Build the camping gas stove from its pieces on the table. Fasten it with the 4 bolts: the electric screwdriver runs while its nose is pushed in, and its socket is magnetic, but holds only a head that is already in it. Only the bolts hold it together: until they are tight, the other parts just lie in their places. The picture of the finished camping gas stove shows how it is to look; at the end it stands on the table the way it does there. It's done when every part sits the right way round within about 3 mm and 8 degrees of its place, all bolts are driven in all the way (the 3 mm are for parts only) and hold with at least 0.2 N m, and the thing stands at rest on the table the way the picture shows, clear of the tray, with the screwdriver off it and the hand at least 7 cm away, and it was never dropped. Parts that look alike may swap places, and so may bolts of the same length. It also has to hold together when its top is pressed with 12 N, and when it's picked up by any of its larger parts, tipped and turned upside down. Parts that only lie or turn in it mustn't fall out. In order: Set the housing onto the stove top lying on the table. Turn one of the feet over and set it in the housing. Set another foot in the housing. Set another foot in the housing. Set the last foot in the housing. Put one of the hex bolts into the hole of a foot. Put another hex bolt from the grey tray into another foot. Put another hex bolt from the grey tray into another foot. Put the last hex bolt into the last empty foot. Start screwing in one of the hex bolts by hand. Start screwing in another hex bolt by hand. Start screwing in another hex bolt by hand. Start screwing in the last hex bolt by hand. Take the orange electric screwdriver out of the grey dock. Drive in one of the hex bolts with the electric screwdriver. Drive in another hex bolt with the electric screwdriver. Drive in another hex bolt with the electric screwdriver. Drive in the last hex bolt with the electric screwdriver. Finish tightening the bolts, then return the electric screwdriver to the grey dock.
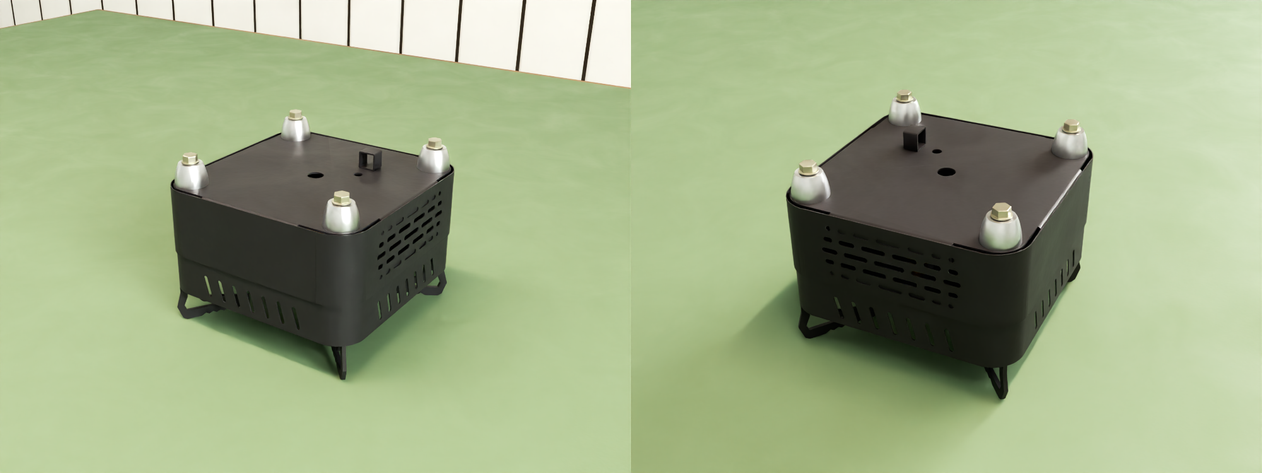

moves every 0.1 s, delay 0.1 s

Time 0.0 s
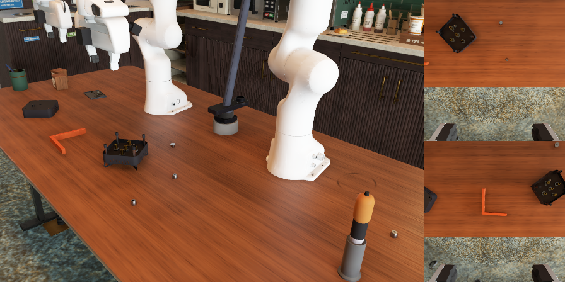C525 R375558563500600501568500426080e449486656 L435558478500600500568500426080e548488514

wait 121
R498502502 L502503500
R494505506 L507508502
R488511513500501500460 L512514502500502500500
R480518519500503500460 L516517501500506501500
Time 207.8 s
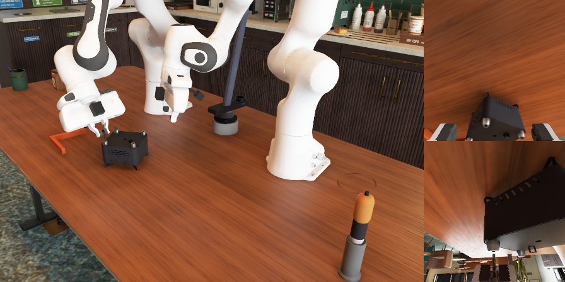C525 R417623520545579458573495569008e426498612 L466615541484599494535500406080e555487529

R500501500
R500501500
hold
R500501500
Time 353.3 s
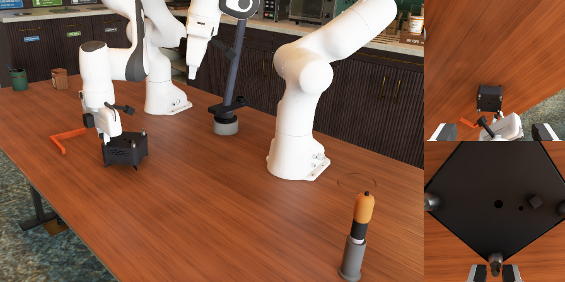C525 R417627518500600500573500432016e430500607 L488573517483598501492500400080e615504531

R500500500500463501500
R500500500500464500500
R500500500500465500500
R499500500500469500500
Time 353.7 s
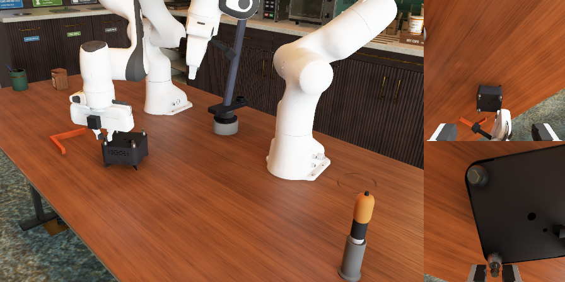C525 R418627518500600500597500475016e429500607 L488573517483598501492500400080e615504531

R501500500500477500500
R500500500500489500500
hold
hold
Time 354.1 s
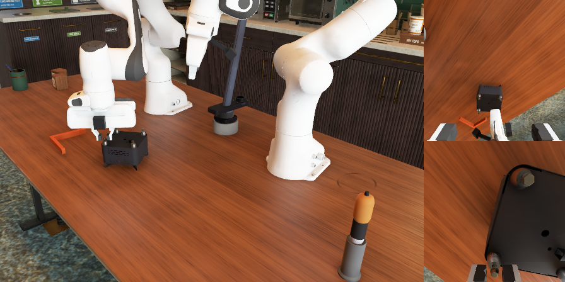C525 R417627519500600500599500510016e427500607 L488573517483598501492500400080e615504531

hold
R501500500500500500500
hold
hold
hold
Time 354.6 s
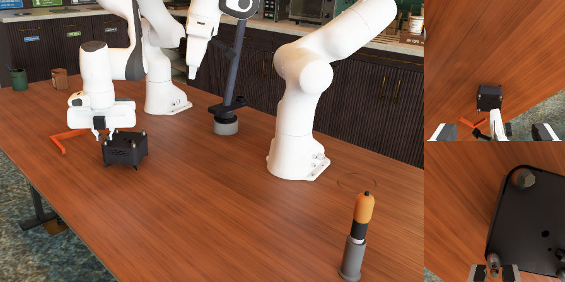C525 R417627519500600500600500510016e427500607 L488573517483598501492500400080e615504531

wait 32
R500500500500500500504
R500497500500492500500
R500494500500480500500
R500489500500468500500
R499486501500458500500
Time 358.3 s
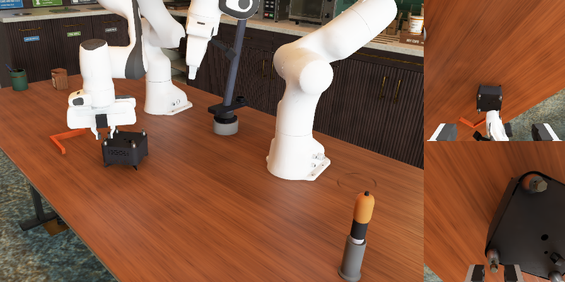C525 R418624519500600500593500537020e426499609 L488573517483598501492500400080e615504531

R500488500500452500500
R500496500500451500500
R500500500500451500500
R499500500500451500500
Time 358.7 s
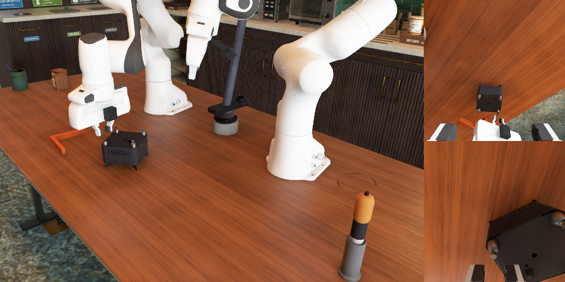C525 R417621519500600500552500585020e424499611 L488573517483598501492500400080e615504531

R500500500500451500500
R500500500500452500500
R500499500500452500500
R500499499500452500500
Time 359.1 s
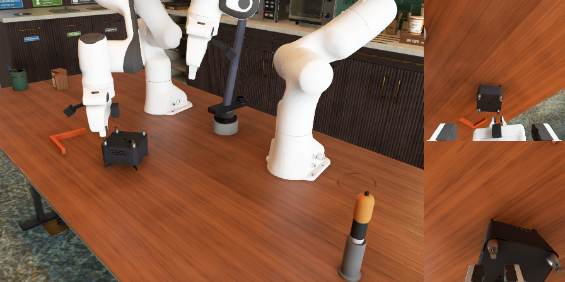C525 R417621519500600500479500598020e421499612 L488573517483598501492500400080e615504531

R505499499500452500500
R512499498500451500500
R520498496500451500500
R527498494500452500500
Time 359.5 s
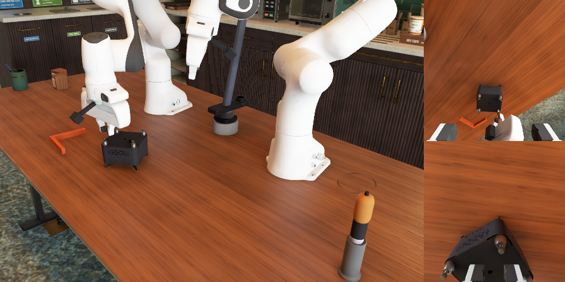C525 R422620518500600500413500549020e417500613 L488573517483598501492500400080e615504531

R531498493500452500500
R532498494500452500500
R529498495500452500500
R523498497500452500500
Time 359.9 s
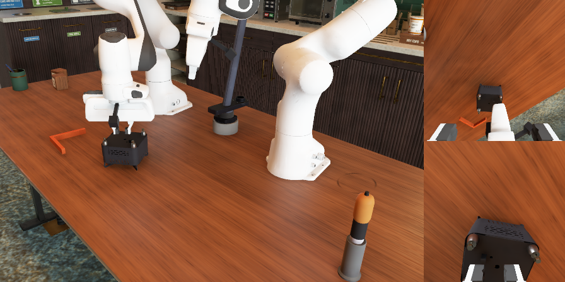C525 R434620515500600500401500487020e415502611 L488573517483598501492500400080e615504531

R515499498500458500500
R510499498500467500500
R505500499500481500500
R501500499500493500500
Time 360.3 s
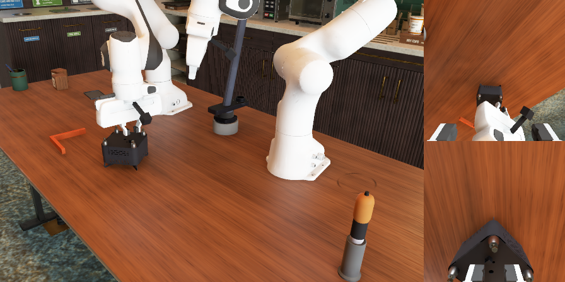C525 R440619514500600500425500434020e412504610 L488573517483598501492500400080e615504531

hold
R500500500
hold
hold
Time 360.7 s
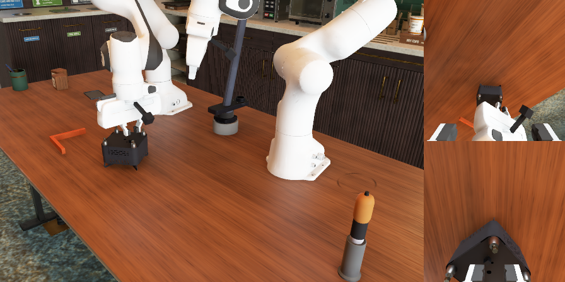C525 R440619514500600500426500432020e411504610 L488573517483598501492500400080e615504531

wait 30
R500502500501500500500
R500505500502500501500
R501508500503500503500
R501510499504500504500
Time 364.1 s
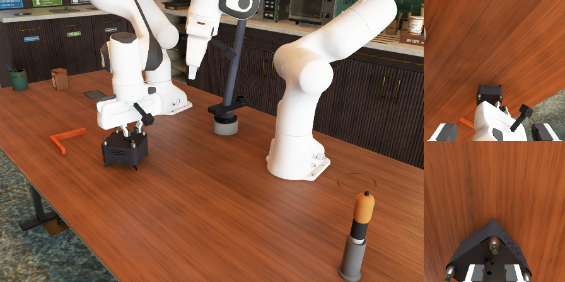C525 R440621514499600502426500432020e411506608 L488573517483598501492500400080e615504531

R500511499504501503500
R500509500503500503500
R501506501
R501504500
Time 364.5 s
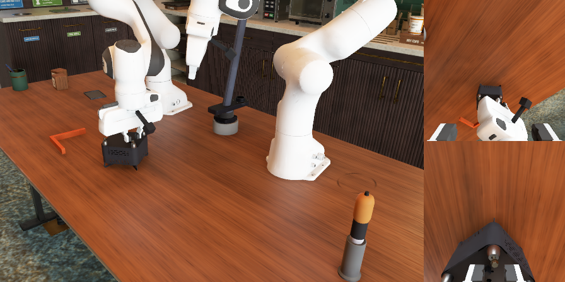C525 R441624514494600507426501433020e412508605 L488573517483598501492500400080e615504531

R500503500
R501502500
R501502500
R500502500
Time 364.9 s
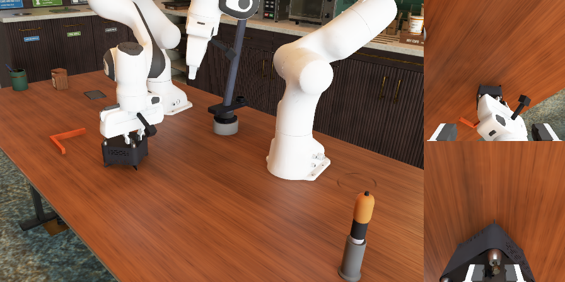C525 R441626514494600507426500432020e412509604 L488573517483598501492500400080e615504531

hold
hold
R500500500501500500497
hold
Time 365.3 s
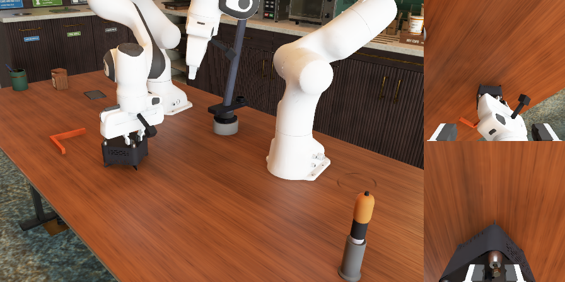C525 R441626514494600507426500432020e412509603 L488573517483598501492500400080e615504531

hold
R500500500499500500497
hold
R500500500500500500497
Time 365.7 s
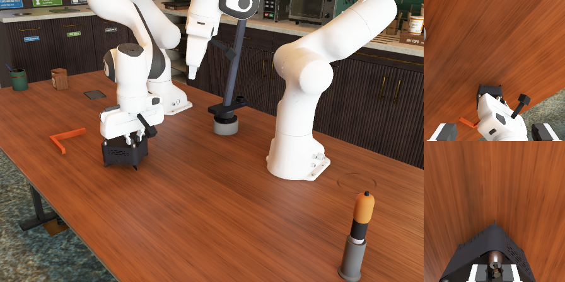C525 R441626514494600507426500432015e412509603 L488573517483598501492500400080e615504531

hold
R500500500500500500497
hold
R500500500500500500497
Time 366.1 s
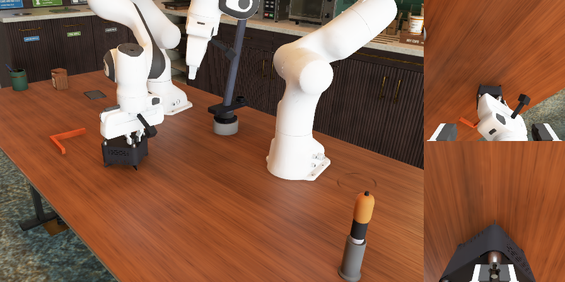C525 R441626514494600507426500432009e412509603 L488573517483598501492500400080e615504531

R500500500
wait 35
R500501500
R500503500499506500500
R500503499499518500500
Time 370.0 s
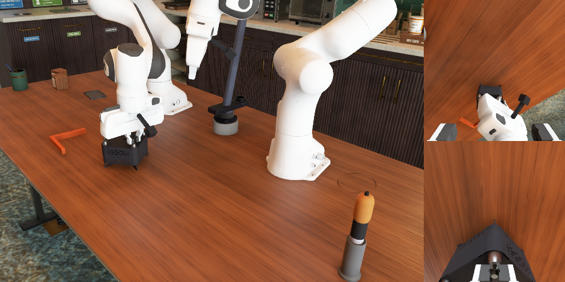C525 R441626514494600507426500432008e412509603 L488573517483598501492500400080e615504531

R500503499500528500500
R500503500500535500500
R500502500500538499500
R500502500500538499500
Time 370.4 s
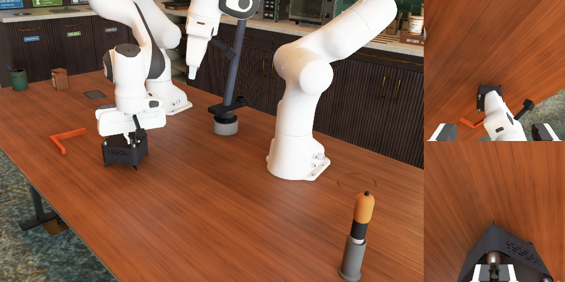C525 R441627514497600509404500472008e414508603 L488573517483598501492500400080e615504531

R500502500500538500500
R500502500500539500500
R500502500499539500500
R500502501499538500500
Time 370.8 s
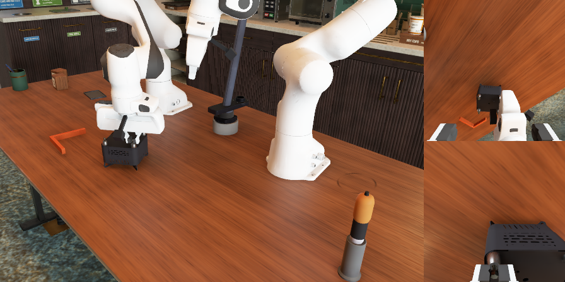C525 R440627514503600509404500530008e417507603 L488573517483598501492500400080e615504531

R500502501500538500500
R500503501500538500500
R500502501500538500500
R500502501500538500500
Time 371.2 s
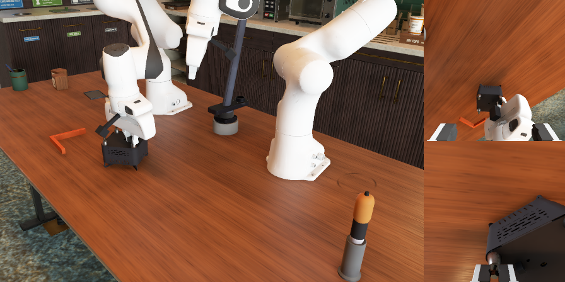C525 R440627514506600506431500572008e419505604 L488573517483598501492500400080e614504531

R501502501500538500500
R501502501500538500500
R501503501500538500500
R501503501500538500500
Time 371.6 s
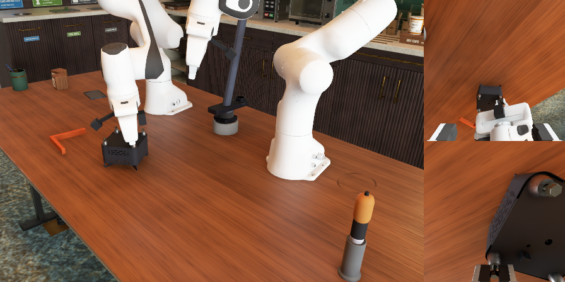C525 R440627514509600501489500599008e423503605 L488573517483598501492500400080e614504531

R501502501500539500500
R502502501500539500500
R502503501500538500500
R502503500500538499500
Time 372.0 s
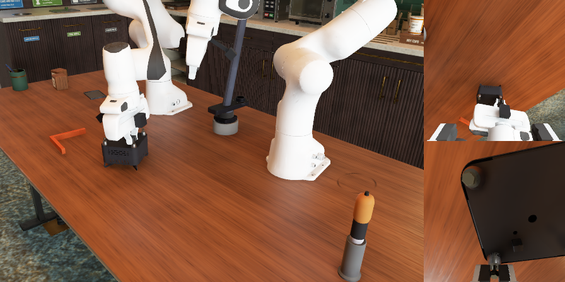C525 R440627515508600496546500589008e428501606 L488573517483598501492500400080e614504531

R502503500500538499500
R502502500500538500500
R502502500500538500500
R502502500500538500500
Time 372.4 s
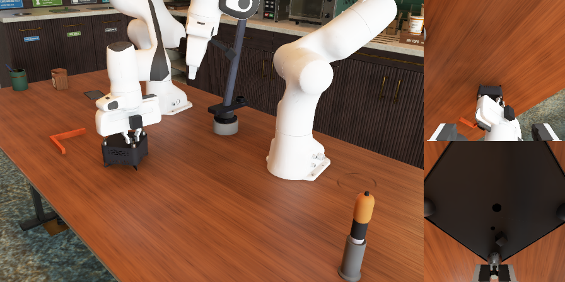C525 R440627515504600492587500549008e433500606 L488573517483598501492500400080e614504531

R502503500500538500500
R502503500500538500500
R502503500500538499500
R502502500499538500500
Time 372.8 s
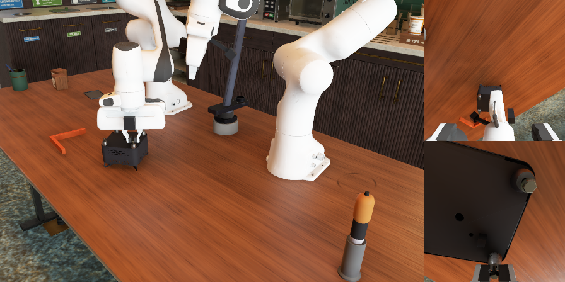C525 R441627515500600492600500500008e437500606 L488573517483598501492500400080e614504531

R501503500499538500500
R501503499500538500500
R501503499500538500500
R500503499500538500500
